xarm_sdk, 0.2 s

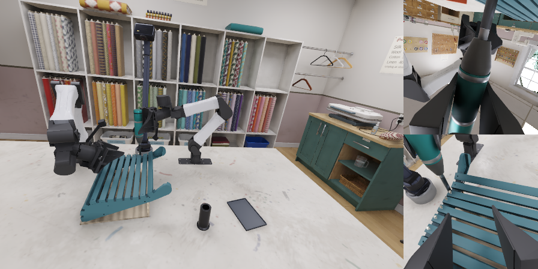R 268 -67 173, -44 74 -51, 84 54 6, 62. L 163 -7 220, 70 -71 -10, 71 70 2, 38. Camera 990 135 556, -91 18 -37, 15 98 11
right.set_servo_cartesian([267.9, -66.7, 173.2, 173.1, -59.2, 128.8])
right.set_gripper_position(704)
left.set_servo_cartesian([163.2, -6.6, 220.2, 169.8, 84.0, 124.4])
left.set_gripper_position(425)

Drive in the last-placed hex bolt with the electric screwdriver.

right.set_servo_cartesian([267.9, -66.6, 173.4, 173.0, -59.2, 128.9])
left.set_servo_cartesian([163.3, -6.5, 220.2, 170.2, 84.0, 124.7])
left.set_gripper_position(312)
